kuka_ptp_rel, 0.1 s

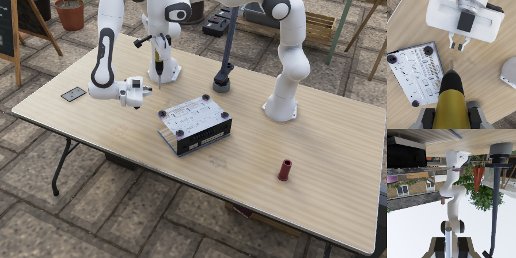R joints -22 26 15 131 51 98 22, 420 -226 175, -50 86 -3, -86 -50 0, 14. L joints 60 15 -3 92 1 74 12, 400 -181 381, 0 0 -100, -71 -71 0, 37. Camera 1611 505 1215, -68 -28 -68, -42 91 5

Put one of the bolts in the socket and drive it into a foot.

R: PTP_REL {A1 -0.43, A2 -1.54, A3 -1.28, A4 -0.04, A5 -2.35, A6 -1.49, A7 -0.46}
L: PTP_REL {A1 -0.13, A2 0.01, A3 -0.06, A4 -0.22, A5 0.01, A6 0.21, A7 -0.19}
L: GRIP(0.0)
